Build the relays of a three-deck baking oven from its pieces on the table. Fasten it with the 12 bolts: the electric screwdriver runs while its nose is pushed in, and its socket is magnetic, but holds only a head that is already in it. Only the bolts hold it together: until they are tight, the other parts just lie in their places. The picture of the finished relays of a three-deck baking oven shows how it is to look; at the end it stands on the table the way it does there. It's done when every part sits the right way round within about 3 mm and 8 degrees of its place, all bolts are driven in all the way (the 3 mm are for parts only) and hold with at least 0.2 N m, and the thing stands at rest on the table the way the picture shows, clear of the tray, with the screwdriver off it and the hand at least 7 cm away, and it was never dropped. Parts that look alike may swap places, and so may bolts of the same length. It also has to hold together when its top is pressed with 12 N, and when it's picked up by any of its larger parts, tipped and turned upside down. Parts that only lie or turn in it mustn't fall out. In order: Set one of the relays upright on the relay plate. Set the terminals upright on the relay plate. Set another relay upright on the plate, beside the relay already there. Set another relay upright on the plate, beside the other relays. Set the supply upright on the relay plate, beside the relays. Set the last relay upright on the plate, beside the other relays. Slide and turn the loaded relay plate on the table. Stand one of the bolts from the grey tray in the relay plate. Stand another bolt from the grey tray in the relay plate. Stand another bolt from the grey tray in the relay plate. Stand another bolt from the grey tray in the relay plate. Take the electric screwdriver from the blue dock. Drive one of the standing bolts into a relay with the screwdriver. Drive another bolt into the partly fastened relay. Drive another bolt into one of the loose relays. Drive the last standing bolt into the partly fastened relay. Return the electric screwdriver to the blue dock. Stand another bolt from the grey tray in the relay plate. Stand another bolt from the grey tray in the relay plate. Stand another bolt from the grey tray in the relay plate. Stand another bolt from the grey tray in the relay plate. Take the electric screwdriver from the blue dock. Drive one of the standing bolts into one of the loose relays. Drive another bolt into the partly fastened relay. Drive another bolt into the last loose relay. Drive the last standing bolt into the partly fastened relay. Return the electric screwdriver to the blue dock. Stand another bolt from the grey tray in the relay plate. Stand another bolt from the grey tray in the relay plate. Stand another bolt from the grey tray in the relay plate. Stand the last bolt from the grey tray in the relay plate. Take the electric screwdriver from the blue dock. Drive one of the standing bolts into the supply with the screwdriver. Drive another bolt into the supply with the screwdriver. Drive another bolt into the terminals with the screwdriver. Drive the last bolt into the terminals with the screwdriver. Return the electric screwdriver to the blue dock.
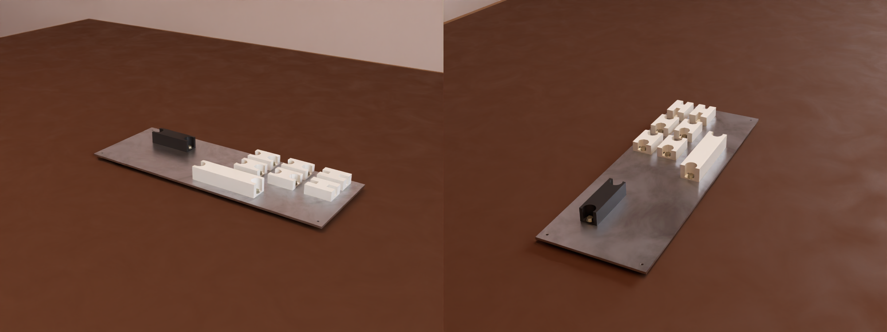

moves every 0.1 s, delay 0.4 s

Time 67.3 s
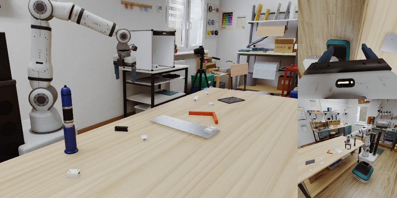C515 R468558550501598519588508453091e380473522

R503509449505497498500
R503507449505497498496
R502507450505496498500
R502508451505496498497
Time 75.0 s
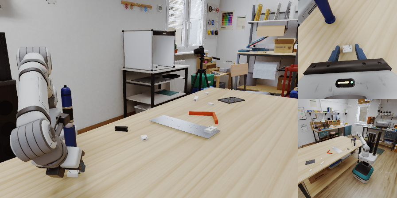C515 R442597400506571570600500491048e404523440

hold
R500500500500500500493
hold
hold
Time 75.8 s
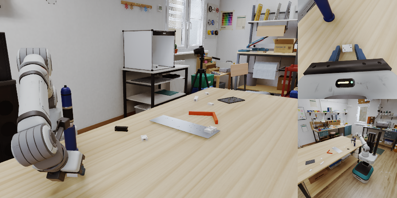C515 R441599400506571570600500491041e404524439

hold
R501500500500500500493
hold
hold
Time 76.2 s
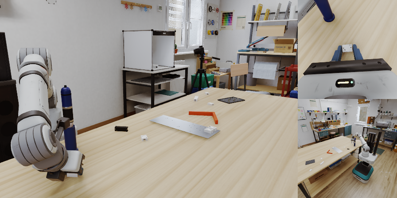C515 R441599400506571570600500491031e404524439

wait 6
R500498501
R500495500
R500490500
R500486500499500501500
R500484501495501503500
R500484500491502507500
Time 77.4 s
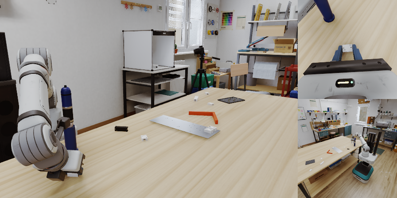C515 R442599401506571570600500491031e404524440

R499487500486504511500
R500493499481506514500
R501497500477507516500
R501499500474507516500
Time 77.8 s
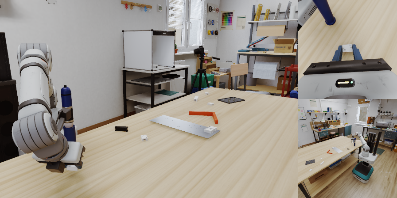C515 R442593401505574567599503490031e404520442

R501500500473507516500
R501500500473508515500
R501500500473509514500
R500499500472509512500
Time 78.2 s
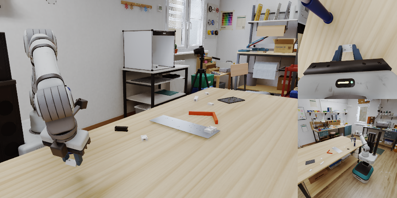C515 R442590400492589544596519478031e405509451

R501499500472508511500
R501500500472508511500
R501501500471508510500
R501500501470508509500
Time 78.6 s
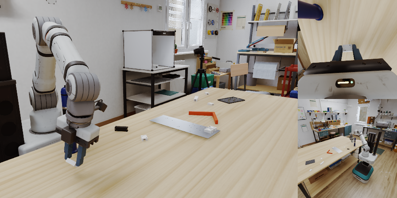C515 R442590400475596510587526458031e408498464

R501501501472507507500
R500505500476506505500
R500510499482504504500
R501513500488503503500
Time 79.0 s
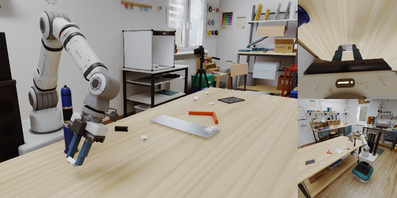C515 R442591401460588475577517439031e411493474

R501513500493502501500
R500510500
R499506500
R499504501
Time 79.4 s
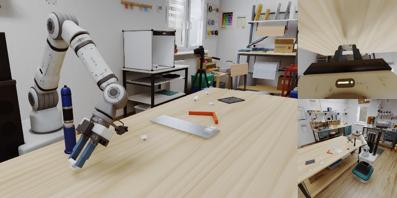C515 R442593401451573452571502430031e416493479

R499503501
R499503501
R500503500
R501503500
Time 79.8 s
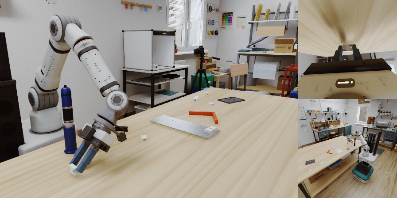C515 R442597401450571450571499429031e419496478

R501502500500500500516
hold
hold
hold
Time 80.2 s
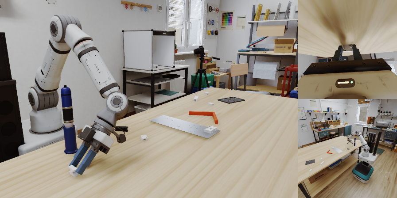C515 R442599401450571450571500429031e419496477

hold
hold
hold
hold
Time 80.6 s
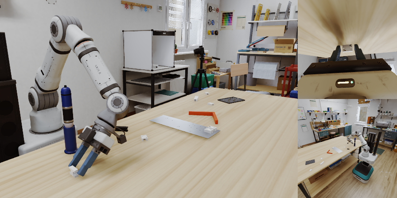C515 R442599401450571450571500429047e419496477

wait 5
R500499500
R500497500501500499500
R499496500504500496500
R499495499508500493500
R499496499513500488500
R499497499517500484500
R498498499519500481500
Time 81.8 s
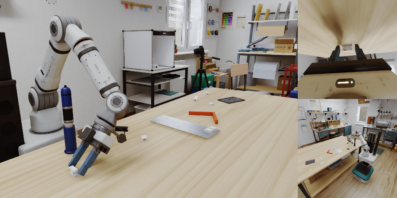C515 R442598401451572451570500429047e419496477

R499499499520500480500
R499499499521500479500
R500498499521500479500
R500498498521500479500
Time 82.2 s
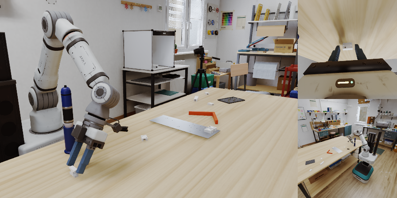C515 R442597401466588467570500429047e412492477

R499499499521500479500
R499499499521500479500
R499499499521500479500
R500500499521500479500
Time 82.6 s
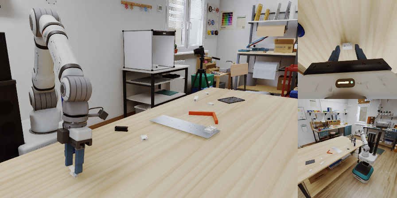C515 R442596400495600495570500429047e403491472

R499500500521500480500
R499500500519500481500
R500500500516500484500
R500500500512500488500
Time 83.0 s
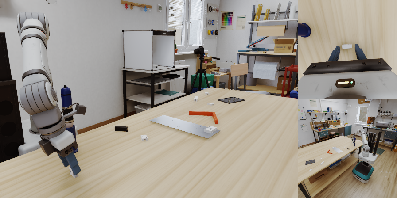C515 R441596399525594524570500429047e396495462

R500500500508500492500
R500500500504500496500
hold
hold
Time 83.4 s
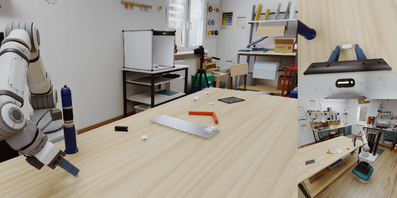C515 R441596399547576546570500429047e391503451

hold
hold
hold
hold
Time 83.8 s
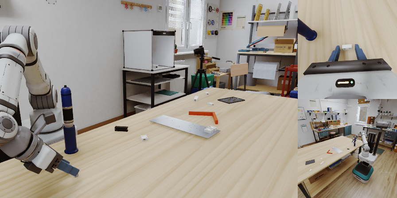C515 R441596399550571549570499429047e390507447

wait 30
R500501501
R500502501501500500500
R500503501
R500504501500499500500
R500505501
R501504500
hold
hold
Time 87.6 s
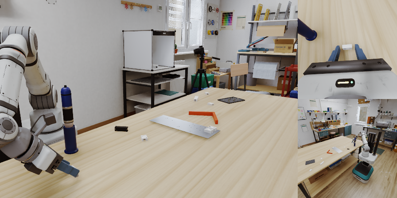C515 R441597399550571550570500429047e390507447

R500500500500500500493
hold
hold
hold
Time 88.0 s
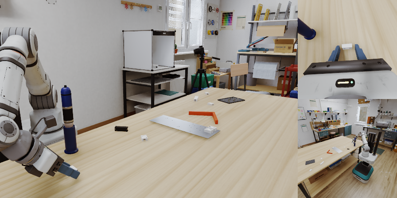C515 R441598399550571550571500430047e391508446

R500500500500500500493
hold
R500500500500500500493
hold
hold
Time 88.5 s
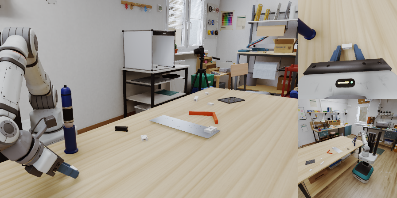C515 R441598399550571550571500430040e391508446

hold
R500500500500500500493
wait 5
R500499500
R500496500
